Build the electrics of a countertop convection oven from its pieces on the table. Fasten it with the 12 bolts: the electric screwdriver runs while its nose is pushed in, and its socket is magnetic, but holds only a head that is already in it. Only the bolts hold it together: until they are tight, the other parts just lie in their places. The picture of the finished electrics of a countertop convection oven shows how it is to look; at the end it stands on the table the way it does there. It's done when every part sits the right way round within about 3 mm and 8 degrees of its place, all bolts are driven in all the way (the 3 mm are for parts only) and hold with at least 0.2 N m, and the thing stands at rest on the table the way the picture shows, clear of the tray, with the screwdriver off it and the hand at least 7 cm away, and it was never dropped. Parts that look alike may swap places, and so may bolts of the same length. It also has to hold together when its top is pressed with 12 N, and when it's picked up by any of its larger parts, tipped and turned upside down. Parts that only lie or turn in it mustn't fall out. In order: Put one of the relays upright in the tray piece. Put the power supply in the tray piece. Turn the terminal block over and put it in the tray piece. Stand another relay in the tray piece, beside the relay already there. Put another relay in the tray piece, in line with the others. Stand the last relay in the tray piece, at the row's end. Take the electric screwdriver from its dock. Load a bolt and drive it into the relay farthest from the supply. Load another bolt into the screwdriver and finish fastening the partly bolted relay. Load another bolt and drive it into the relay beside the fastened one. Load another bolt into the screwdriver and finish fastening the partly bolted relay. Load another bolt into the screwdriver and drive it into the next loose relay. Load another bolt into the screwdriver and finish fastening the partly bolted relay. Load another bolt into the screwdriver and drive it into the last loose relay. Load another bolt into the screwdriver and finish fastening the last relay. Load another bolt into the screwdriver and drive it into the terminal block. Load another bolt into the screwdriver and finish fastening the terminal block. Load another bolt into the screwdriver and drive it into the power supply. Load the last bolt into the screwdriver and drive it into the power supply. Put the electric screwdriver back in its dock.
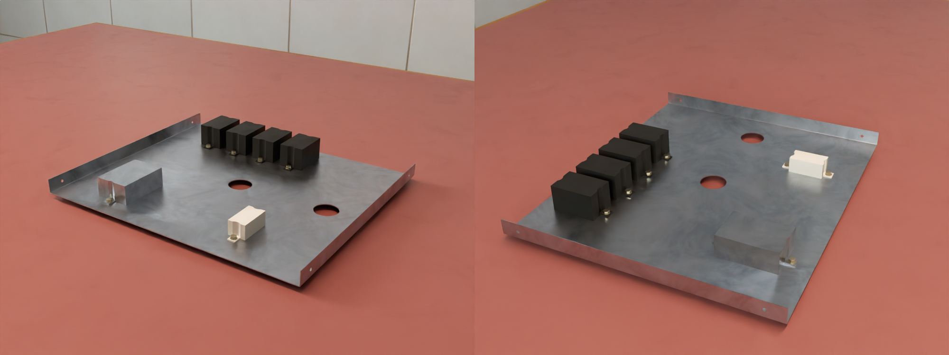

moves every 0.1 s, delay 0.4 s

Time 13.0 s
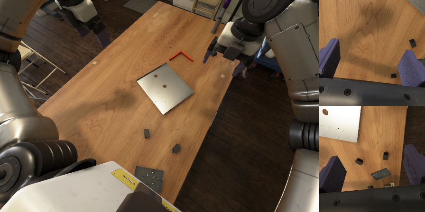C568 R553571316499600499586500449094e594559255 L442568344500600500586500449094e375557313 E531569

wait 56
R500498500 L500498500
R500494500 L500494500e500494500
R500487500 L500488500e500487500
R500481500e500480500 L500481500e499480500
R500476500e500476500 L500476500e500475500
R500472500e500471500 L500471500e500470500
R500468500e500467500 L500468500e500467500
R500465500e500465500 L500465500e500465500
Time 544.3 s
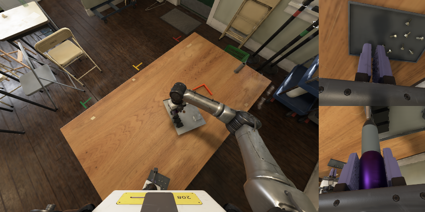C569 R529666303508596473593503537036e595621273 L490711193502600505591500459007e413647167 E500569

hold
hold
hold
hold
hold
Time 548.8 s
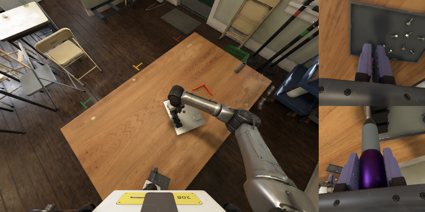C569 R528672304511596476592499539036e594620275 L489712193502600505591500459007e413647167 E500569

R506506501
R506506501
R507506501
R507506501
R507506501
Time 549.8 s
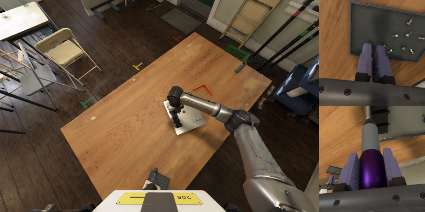C569 R527674304511596476593499537036e593620274 L489711193502600505591500459007e413647167 E500569

hold
hold
hold
hold
hold
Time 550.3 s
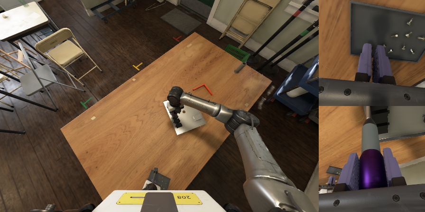C569 R527674304511596476593499537036e593620274 L489711193502600505591500459007e413647167 E500569

hold
hold
hold
hold
hold
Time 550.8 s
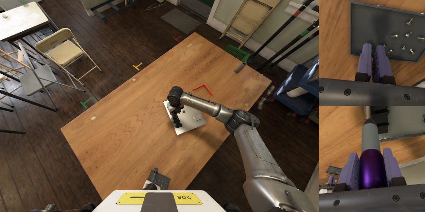C569 R527674304511596476593499537036e593620274 L489711193502600505591500459007e413647167 E500569

hold
hold
hold
hold
hold
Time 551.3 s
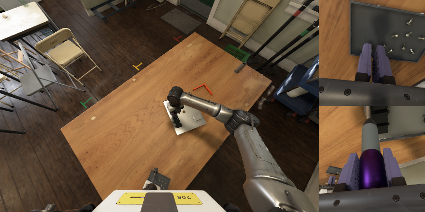C569 R527674304511596476593499537036e593620274 L489711193502600505591500459007e413647167 E500569

hold
hold
hold
hold
hold
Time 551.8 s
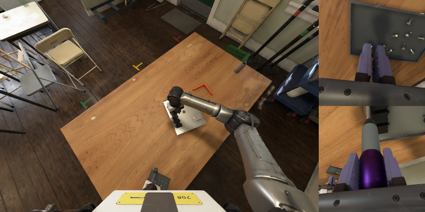C569 R527674304511596476593499537036e593620274 L489711193502600505591500459007e413647167 E500569

hold
hold
hold
hold
hold
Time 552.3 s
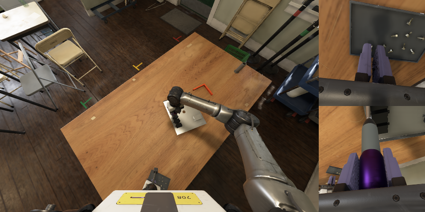C569 R527674304511596476593499537036e593620274 L489711193502600505591500459007e413647167 E500569

hold
hold
hold
hold
hold
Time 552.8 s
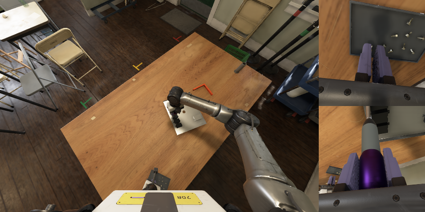C569 R527674303511596476593499537036e593620274 L489711193502600505591500459007e413647167 E500569

hold
R507504501
hold
hold
hold
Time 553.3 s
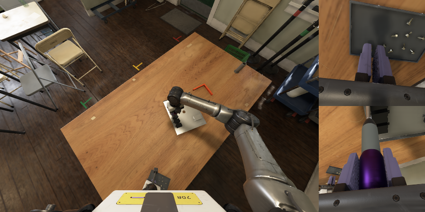C569 R527674304511596476593499537036e593620274 L489711193502600505591500459007e413647167 E500569

hold
hold
hold
hold
hold
